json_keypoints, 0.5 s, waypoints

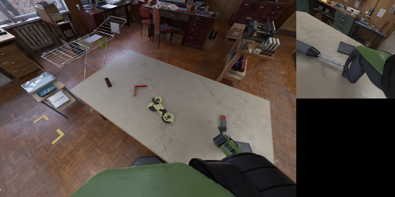R 219 -561 771, 17 -18 -97, -43 -90 9, 0, tips 18 41 106, 19 54 107, 7 44 64, -10 42 57. Base. Head -5 54. Camera 123 -7 1531, 59 -5 -81, -9 -100 0
{"arm": {"points": [198.6, -540.0, 887.4, 223.0, -552.3, 770.1, 214.4, -570.2, 771.9], "thumb": [18.1, 41.1, 106.1], "index": [18.9, 53.8, 107.3], "middle": [6.5, 44.3, 64.3], "ring": [-10.2, 42.3, 57.5]}, "base": [0.0, 0.0, 0.000], "head": [-0.086, 0.941]}

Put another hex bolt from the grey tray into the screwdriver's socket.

{"arm": {"points": [201.6, -540.2, 887.1, 226.0, -552.8, 769.9, 217.4, -570.7, 771.7], "thumb": [18.7, 44.1, 104.8], "index": [19.8, 50.4, 104.6], "middle": [6.5, 44.3, 64.4], "ring": [-10.2, 42.3, 57.6]}}
